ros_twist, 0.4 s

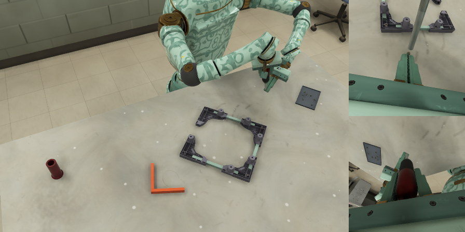R 514 -49 260, -8 42 -90, -65 -71 -27, 32. L 500 34 101, 14 -78 -61, -99 -17 0, 2. Base. Camera 1024 -966 1086, -51 42 -75, 63 78 0

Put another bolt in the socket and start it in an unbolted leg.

right_twist: {linear: {x: 0.001, y: 0.008, z: -0.015}, angular: {x: 0.00, y: 0.00, z: 0.00}}
right_gripper: {position: 0.000}
left_twist: {linear: {x: 0.000, y: 0.000, z: 0.000}, angular: {x: 0.00, y: 0.00, z: 0.00}}
left_gripper: {position: 0.000}
cmd_vel: {linear: {x: 0.000, y: 0.000}, angular: {z: 0.000}}
